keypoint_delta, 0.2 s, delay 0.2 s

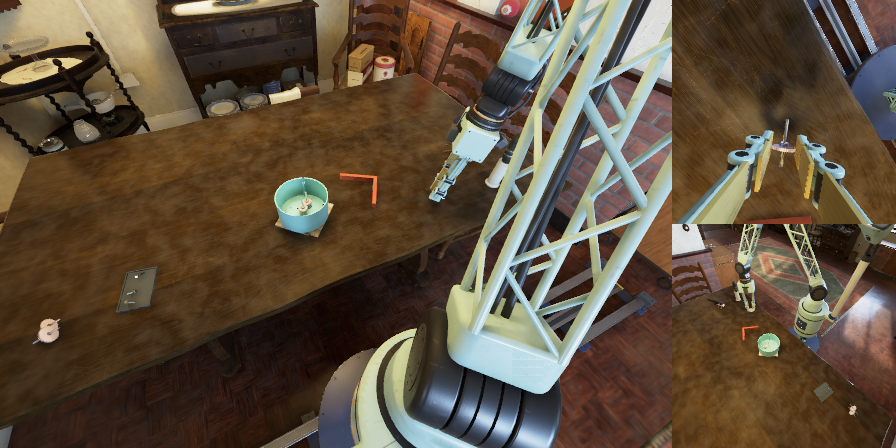R 322 609 611, -18 98 -1, -30 -7 -95, 33. Base. Camera 670, 0 79 61, 100 0 0

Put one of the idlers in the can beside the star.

R461494528539500418557499482 B500500500
